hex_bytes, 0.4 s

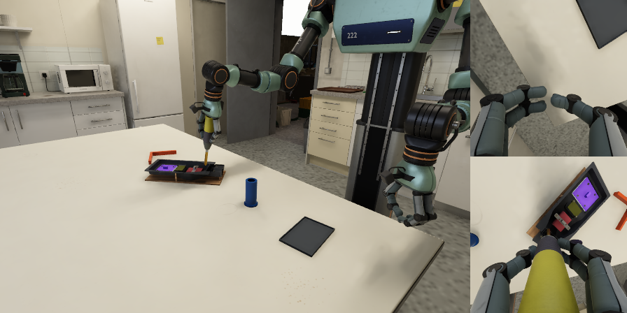R -99 264 929, -15 97 20, -61 -25 75, 28, tips 0 -25 146, 12 21 146, -12 21 146. L 389 348 515, -1 100 1, -19 -1 98, 5, tips 0 12 129, 12 -11 131, -12 -10 130. Base. Camera 1221, 0 35 94, 100 0 0

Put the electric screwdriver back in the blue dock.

8017F17F7800800800E558008008008008008008008008007FE7F3806800800800F57800800800800800800800800800576B387FF
